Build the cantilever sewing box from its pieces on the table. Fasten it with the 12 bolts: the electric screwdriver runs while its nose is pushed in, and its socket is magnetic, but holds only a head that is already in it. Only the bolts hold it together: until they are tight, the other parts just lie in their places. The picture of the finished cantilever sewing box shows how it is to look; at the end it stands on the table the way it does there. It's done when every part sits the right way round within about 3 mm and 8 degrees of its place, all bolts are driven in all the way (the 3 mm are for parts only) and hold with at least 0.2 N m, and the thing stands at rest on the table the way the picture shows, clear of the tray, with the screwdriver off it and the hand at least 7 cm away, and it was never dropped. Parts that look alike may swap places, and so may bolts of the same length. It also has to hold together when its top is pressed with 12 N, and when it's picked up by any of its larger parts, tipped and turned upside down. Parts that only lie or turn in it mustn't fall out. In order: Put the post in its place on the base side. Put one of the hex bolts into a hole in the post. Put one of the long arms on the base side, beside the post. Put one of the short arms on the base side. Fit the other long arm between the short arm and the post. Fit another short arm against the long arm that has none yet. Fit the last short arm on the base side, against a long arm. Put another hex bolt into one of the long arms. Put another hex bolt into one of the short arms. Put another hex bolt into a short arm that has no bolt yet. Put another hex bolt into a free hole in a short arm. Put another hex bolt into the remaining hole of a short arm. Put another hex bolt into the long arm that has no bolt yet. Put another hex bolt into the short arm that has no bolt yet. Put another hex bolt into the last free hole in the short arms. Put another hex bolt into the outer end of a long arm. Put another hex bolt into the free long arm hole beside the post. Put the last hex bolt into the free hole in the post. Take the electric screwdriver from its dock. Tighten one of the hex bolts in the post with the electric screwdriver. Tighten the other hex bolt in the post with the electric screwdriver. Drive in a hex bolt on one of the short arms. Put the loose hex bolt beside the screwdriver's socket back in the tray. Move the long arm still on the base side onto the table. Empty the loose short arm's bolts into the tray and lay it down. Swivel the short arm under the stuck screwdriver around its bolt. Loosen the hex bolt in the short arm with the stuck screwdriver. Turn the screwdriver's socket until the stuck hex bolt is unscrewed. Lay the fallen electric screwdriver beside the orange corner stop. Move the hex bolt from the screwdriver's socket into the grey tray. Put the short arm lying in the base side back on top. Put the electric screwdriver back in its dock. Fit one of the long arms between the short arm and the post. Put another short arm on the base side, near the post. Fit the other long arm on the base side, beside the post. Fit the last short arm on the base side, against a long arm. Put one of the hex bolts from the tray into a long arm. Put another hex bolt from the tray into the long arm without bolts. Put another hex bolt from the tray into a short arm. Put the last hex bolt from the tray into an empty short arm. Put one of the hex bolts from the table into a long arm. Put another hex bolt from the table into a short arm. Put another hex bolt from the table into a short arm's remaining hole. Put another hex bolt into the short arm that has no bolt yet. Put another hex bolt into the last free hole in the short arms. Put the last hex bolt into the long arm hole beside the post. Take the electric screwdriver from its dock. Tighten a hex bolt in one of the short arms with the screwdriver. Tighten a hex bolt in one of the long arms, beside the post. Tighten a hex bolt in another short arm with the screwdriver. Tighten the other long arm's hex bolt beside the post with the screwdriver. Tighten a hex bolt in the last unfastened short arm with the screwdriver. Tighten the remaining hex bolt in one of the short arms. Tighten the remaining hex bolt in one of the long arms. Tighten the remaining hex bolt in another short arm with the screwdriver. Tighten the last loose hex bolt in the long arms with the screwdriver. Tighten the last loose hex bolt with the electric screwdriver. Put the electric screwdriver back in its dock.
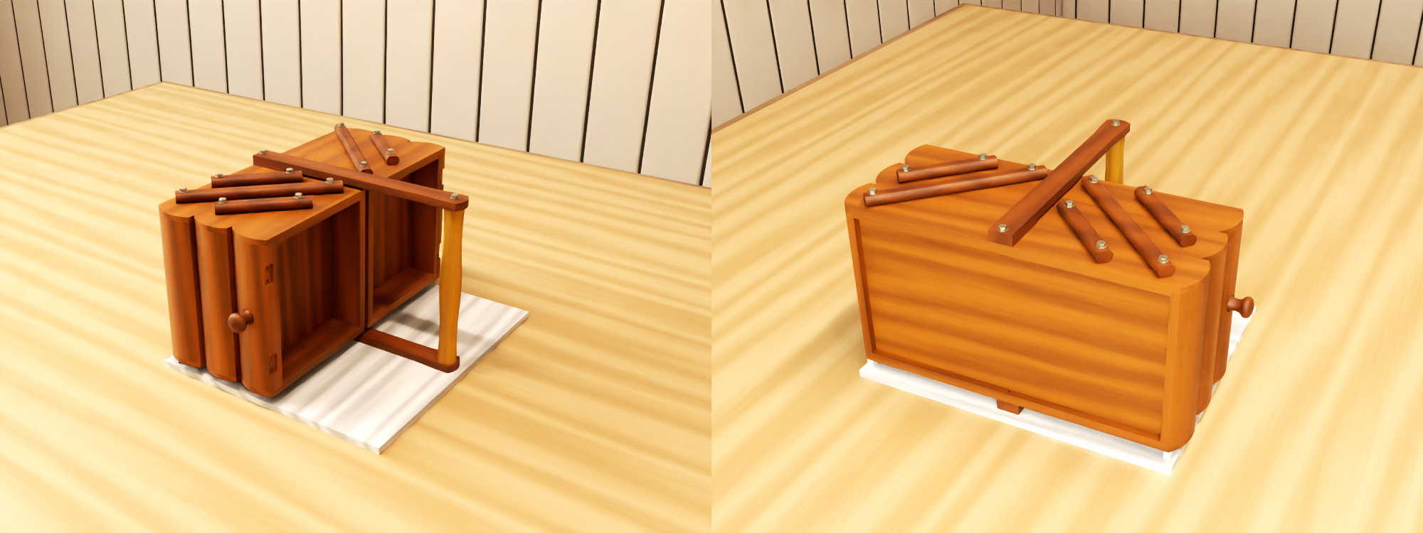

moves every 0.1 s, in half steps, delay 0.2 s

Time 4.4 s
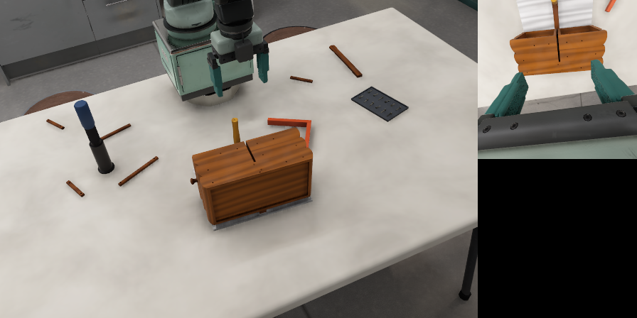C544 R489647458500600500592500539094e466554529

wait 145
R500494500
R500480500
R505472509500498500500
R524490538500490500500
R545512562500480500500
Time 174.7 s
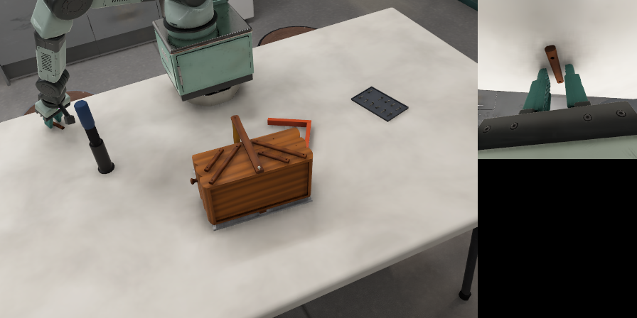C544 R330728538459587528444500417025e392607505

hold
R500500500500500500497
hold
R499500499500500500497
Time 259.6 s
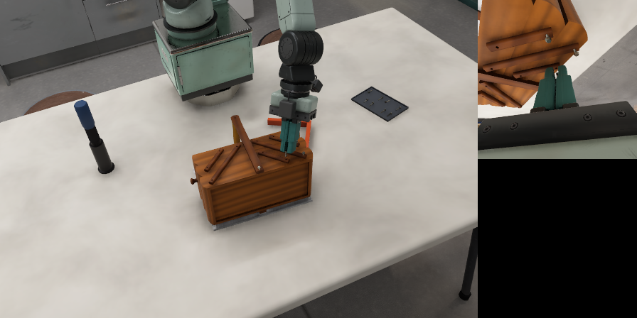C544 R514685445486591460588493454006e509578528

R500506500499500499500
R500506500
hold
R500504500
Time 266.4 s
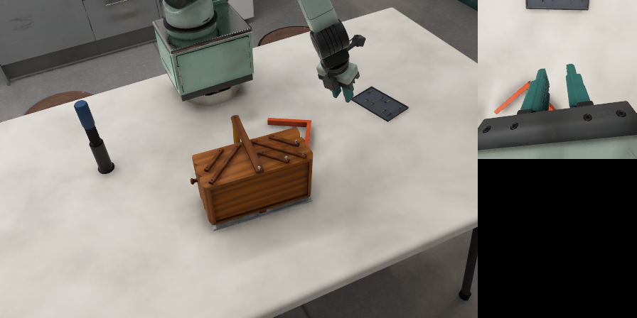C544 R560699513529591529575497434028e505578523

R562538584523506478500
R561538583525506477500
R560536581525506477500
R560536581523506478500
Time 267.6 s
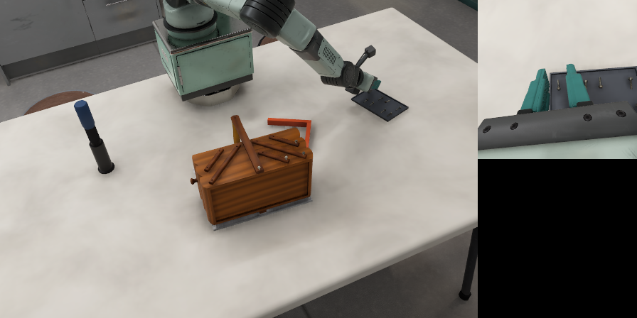C544 R589721553560557556568500427028e506625498

R500500500
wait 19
R500502500500502500482
R499508501
R496516501
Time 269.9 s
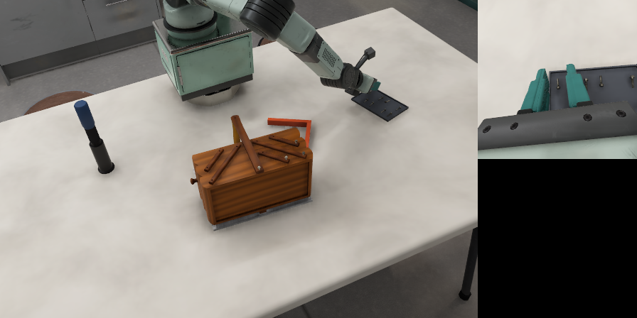C544 R589721553560558555567500426028e506626497

R496520501500502500500
R497516500
R501512499
R503510497
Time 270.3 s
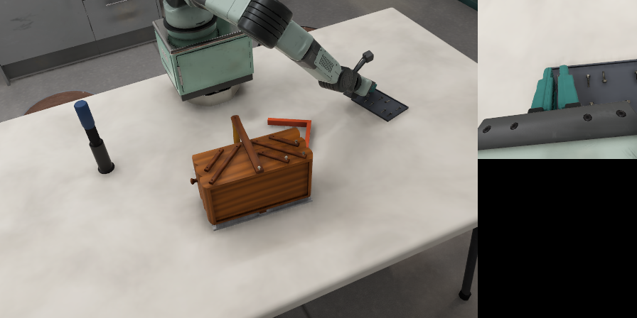C544 R588725554561557555567500425010e504630496

R501508499
R501508499
hold
hold
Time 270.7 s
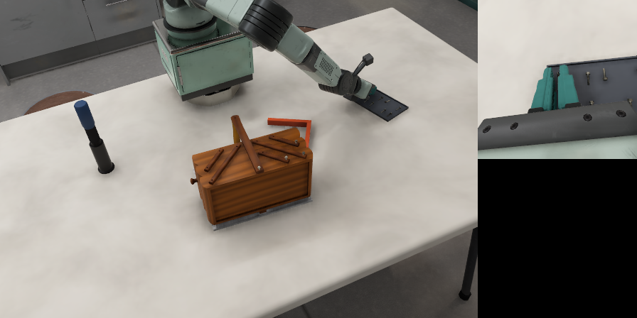C544 R589726553561557555567500425010e505632496

hold
hold
Re492510494
hold
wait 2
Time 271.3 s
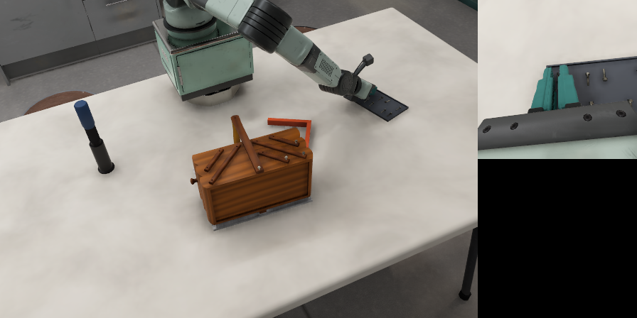C544 R589726553561557555567500425010e504633495

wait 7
R499504501500500500490
hold
hold
hold
hold
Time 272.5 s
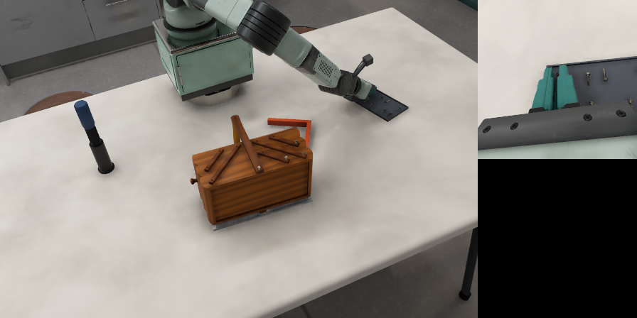C544 R589726553562557555566500425007e503633495

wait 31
R499504499
R497492497498500504500
R496474496
R481460480493496507500
R455460455485494516500
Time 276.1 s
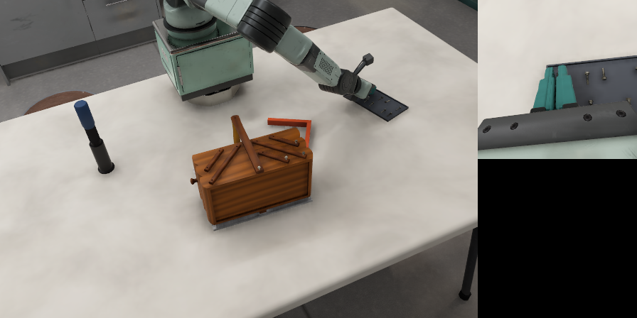C544 R588724553561558554566501425006e504629495

R437460438479492522500
R430460431477490525500
R426458427475490526500
R427458428475492526500
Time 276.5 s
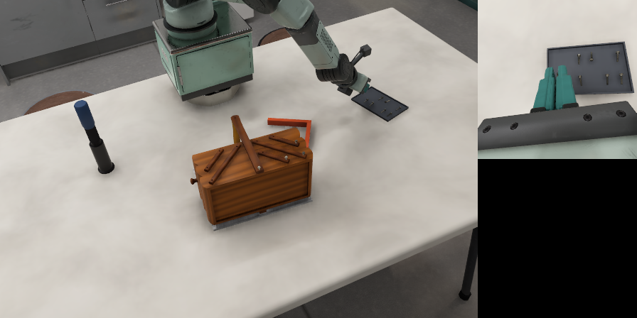C544 R576715540549573548571500429006e506602505

R428456425472492526500
R429456427472490526500
R430458428474490525500
R429456427474492525500
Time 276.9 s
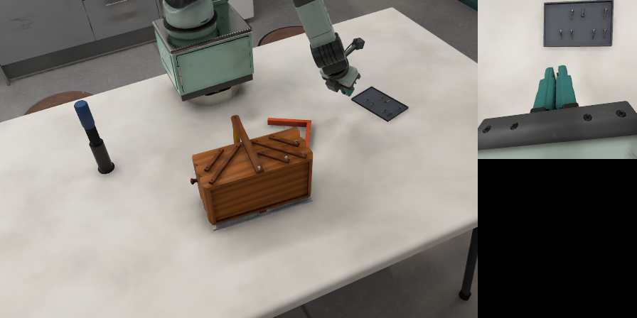C544 R561705524531589534575499434006e507582521

R426454424472492523500
R428456423472490523500
R429456424472490523500
R430456425472492523500
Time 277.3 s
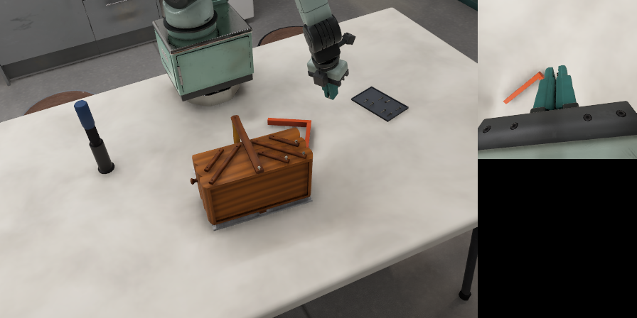C544 R545696508514598517579499439006e505571532

R428454425471492522500
R428454425471490522500
R426456421468490522500
R426460418468490522500
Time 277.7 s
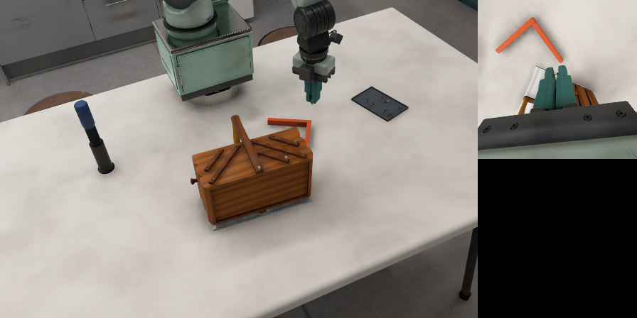C544 R530686491499600496583499445006e503566540

R428470420468490522500
R428482420468492522500
R439500431473492517500
R450512443477492513500
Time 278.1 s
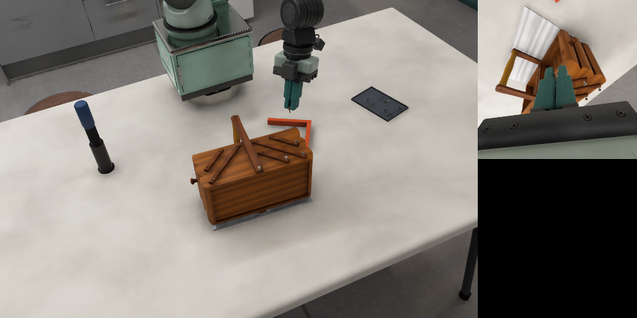C544 R515679474486595473587499451006e504565544

R467520465486496508500
R485524484493498504500
R497516497
R500508500
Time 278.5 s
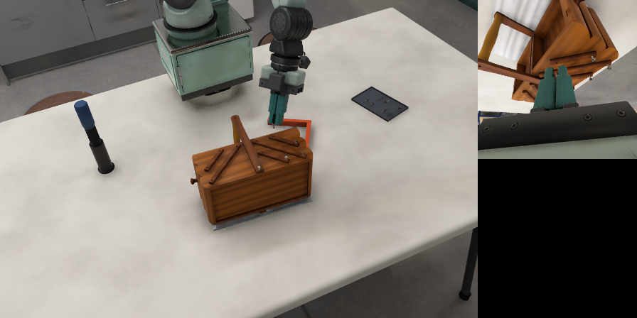C544 R507683465481590461589499454006e509570543

R500502500
hold
hold
hold
hold
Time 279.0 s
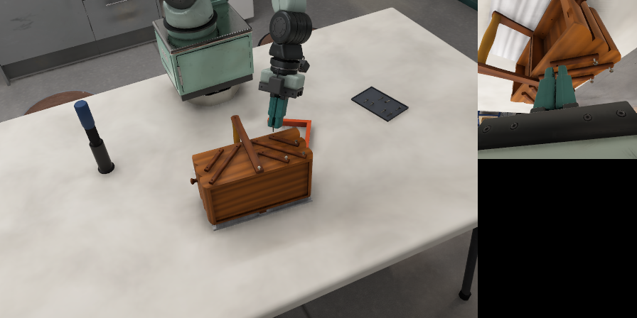C544 R507683465481590461589499454006e510571543

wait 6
R500504500499500499500
R500508500497500500500
R500510500497500500500
R500510500497500500500
R500510500497500500500
R500508500497500500500
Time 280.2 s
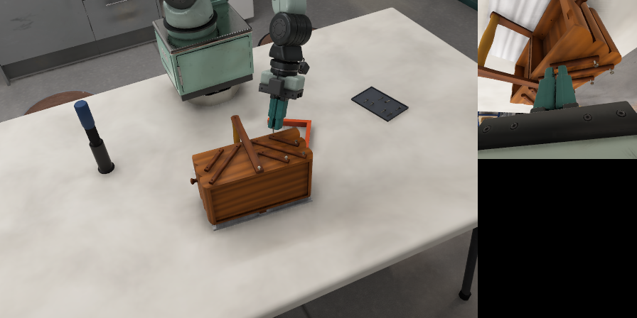C544 R507685465481589460589498454006e511572543

R500506500
R500504500
R500504500
R500504500
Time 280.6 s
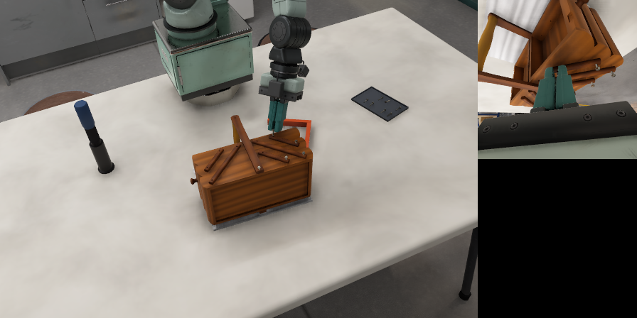C544 R507687465481589458589497454006e513573543

R500504500
R500504500
R500504500
R500506500
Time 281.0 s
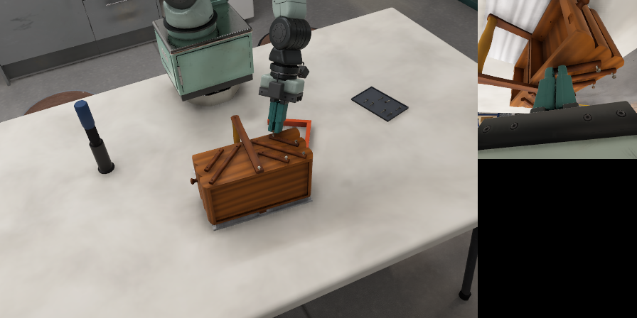C544 R507688465481589458589497454006e513574543

hold
R500504500
R500504500
R500504500
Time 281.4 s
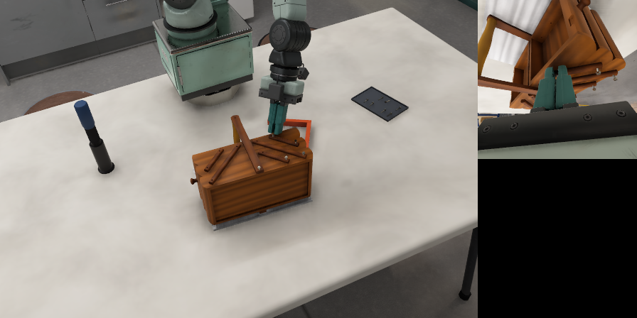C544 R507689465481589458589497454006e513574542

R500504500
R500506500
hold
R500506500
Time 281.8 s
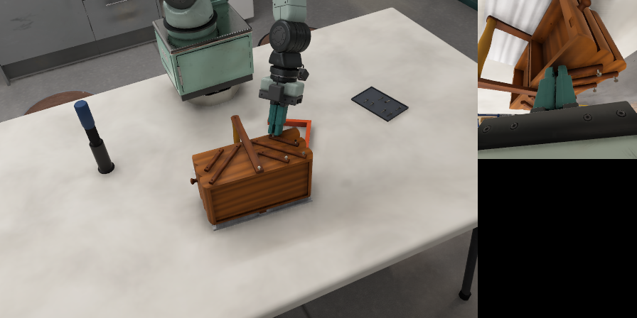C544 R507689465481589458589497454006e514575542

hold
R500500500500500500500
hold
hold
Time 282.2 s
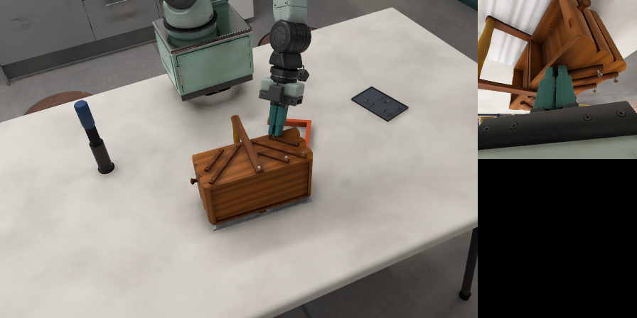C544 R507690465481589458589497454006e514575542

hold
hold
hold
hold
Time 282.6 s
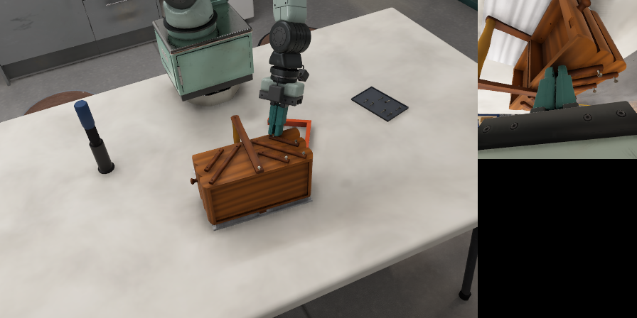C544 R507690465481589458589497454006e514575542

hold
hold
hold
hold
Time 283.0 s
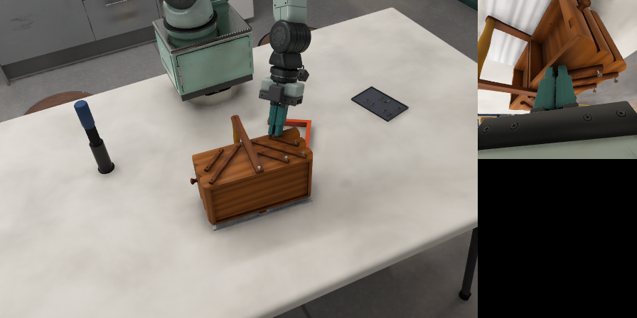C544 R507690465481589458589497454006e514575542

hold
hold
hold
hold
hold
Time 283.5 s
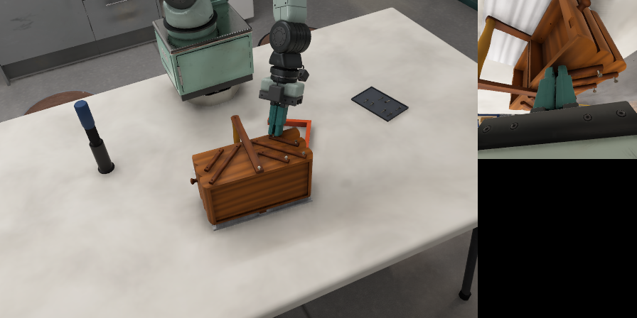C544 R507690465481589458589497454006e514575542

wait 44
R500500500500500500514
R500500500500500500507
hold
hold
R500494500
R501478501
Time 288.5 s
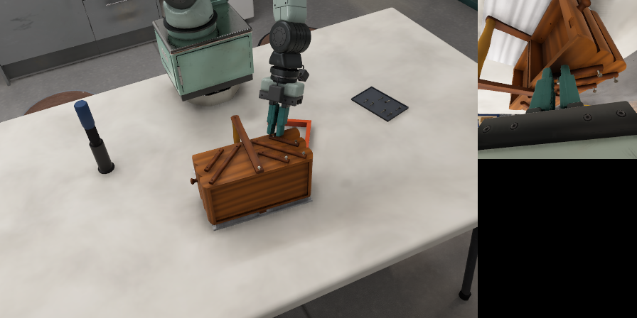C544 R507690465481589458589497454013e514575542

R514466506506502495500
R545464518523506481500
R575468531538510470515
R595478543546514465500
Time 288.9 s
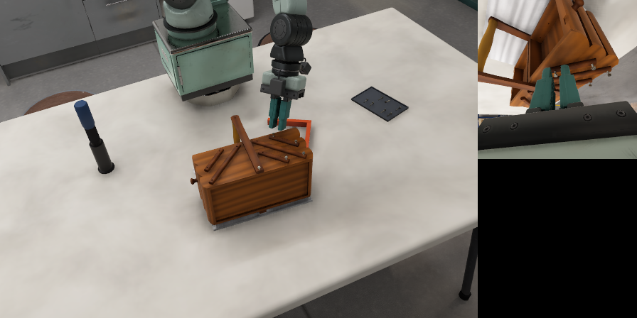C544 R512684467486593465588495452013e507569541

R604494553551514463500
R606512557551512463500
R601524559549512468500
R597534563548512472500
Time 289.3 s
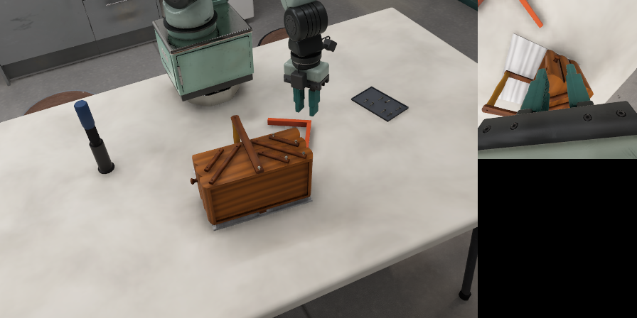C544 R533682478509600500581493441028e498567529

R591538565543512476500
R587540569542514477500
R580540573539514480500
R571542579537514481500
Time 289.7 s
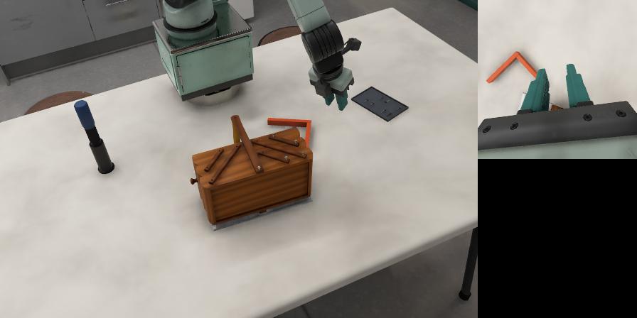C544 R553689492528591530574500432028e500577518

R565542581533516483500
R559542584529518484500
R558544588526518484500
R560544581519518485500
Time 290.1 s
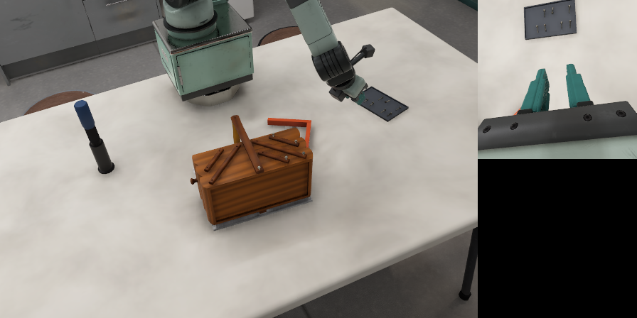C544 R566697508541579546567508426028e502585512

R564544574513520485500e514554476
R571544570509520483500
R576544566505520482500
R576542558499518482500
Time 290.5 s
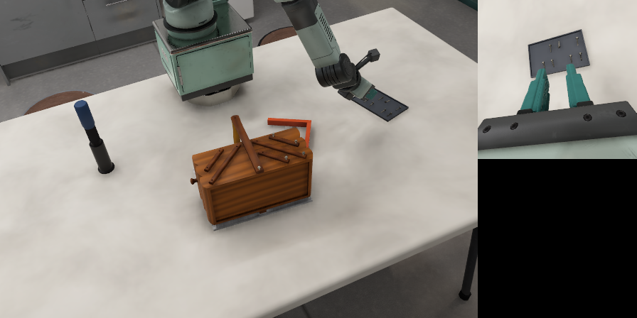C544 R582707527558566548556511418028e505599505

R568540549496516484500e508582476
R554540543493512487500
R539536530493510490500
R519532512
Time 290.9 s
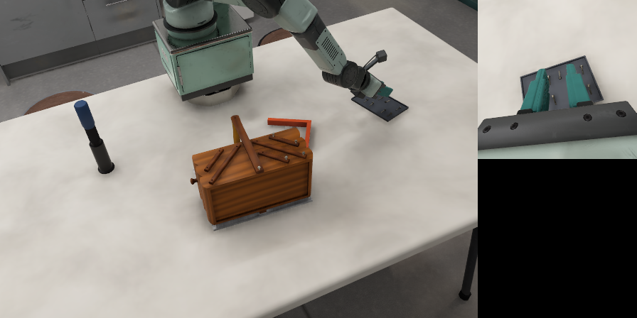C544 R596716538570559540548503412028e508616501

R504526504
R499514501499500499500
hold
hold
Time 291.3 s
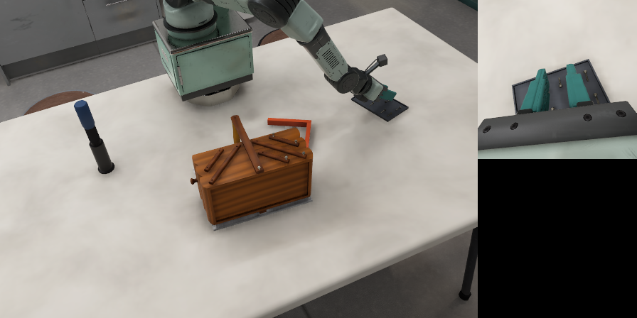C544 R598721540573558537546500411028e511620503

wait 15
R500500500500500500485
R500506500
R500514500
R500518500
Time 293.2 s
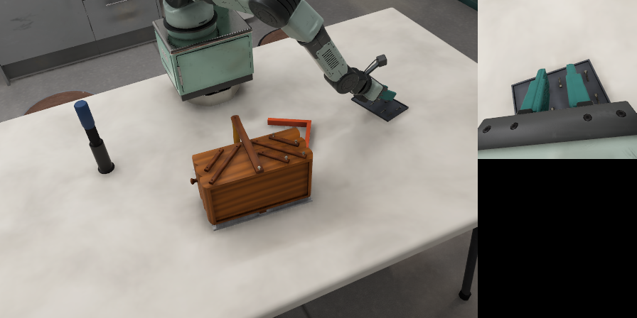C544 R598721540573558537546500411016e512621503

R501518499500498500500
R501514499
R500512500
R499510501
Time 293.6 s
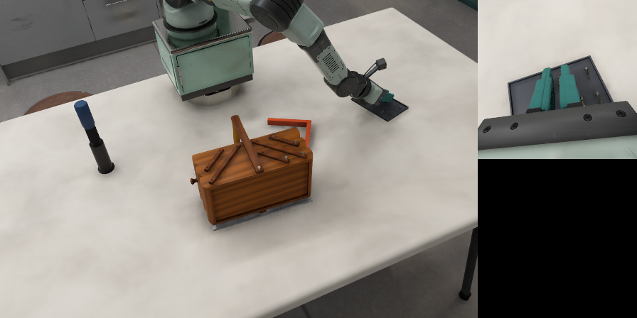C544 R599725540572558538546500411013e512624503

R500508500
hold
hold
hold
